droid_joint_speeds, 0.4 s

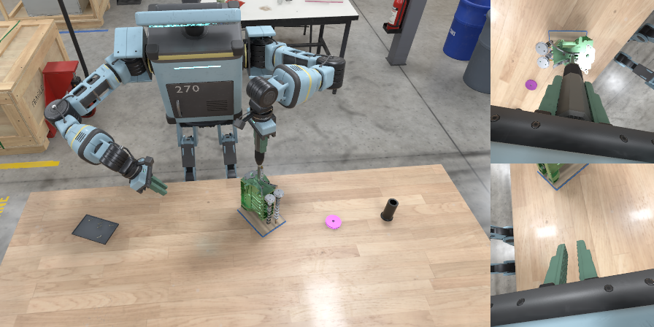R joints 83 50 -74 102 -80 60 -50, 485 -146 196, 4 63 -78, 100 2 6, 16. L joints 121 40 -87 100 -77 100 -9, 474 196 372, 0 0 -100, -94 -34 0, 31. Torso joints 475. Base. Camera 1338 77 1191, -69 6 -72, 9 100 0

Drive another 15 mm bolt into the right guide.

[0.02, 0.10, -0.09, -0.33, -0.14, 0.34, -0.55, 0.86, 0.00, 0.00, 0.00, 0.00, 0.00, 0.00, 0.00, 1.00, 0.000, 0.000, 0.000, 0.000]
